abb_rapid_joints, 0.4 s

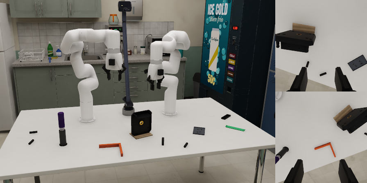R joints 51 -22 -17 108 -6 92 -121, 382 -160 403, 0 0 -100, 43 90 0, 60. L joints 45 -19 -8 120 -3 79 -117, 371 111 326, 0 0 -100, -43 90 0, 47. Camera 1999 -380 785, -94 21 -28, 22 98 0
T_ROB_R: MoveAbsJ [50.6,-21.6,-17.2,108.2,-6.3,92.3,-120.6], vmax, fine, tool0;
T_ROB_R: g_MoveTo 60.0;
T_ROB_L: MoveAbsJ [44.8,-19.3,-8.1,120.1,-2.7,79.0,-116.9], vmax, fine, tool0;
T_ROB_L: g_MoveTo 47.4;

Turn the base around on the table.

T_ROB_R: MoveAbsJ [41.4,-25.7,-16.7,115.1,-7.2,89.5,-95.4], vmax, fine, tool0;
T_ROB_L: MoveAbsJ [41.7,-12.3,-2.3,119.3,-0.5,73.3,-81.7], vmax, fine, tool0;
T_ROB_L: g_MoveTo 39.9;
